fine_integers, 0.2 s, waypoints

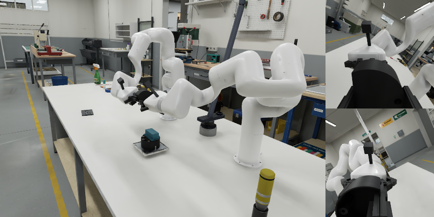R 429 -83 1009, 0 100 9, 87 4 -48, 1. L 393 -28 1015, -2 -100 -8, -88 -2 48, 67. Camera 908 894 1305, -52 -80 -30, -84 54 3
42886,-8340,100901,-13303,-7798,-8595,95,39264,-2811,101473,14684,-8865,7899,6652

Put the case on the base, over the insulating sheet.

42827,-8438,100896,-13309,-7790,-8595,895,39224,-2834,101457,14627,-8837,8011,5675
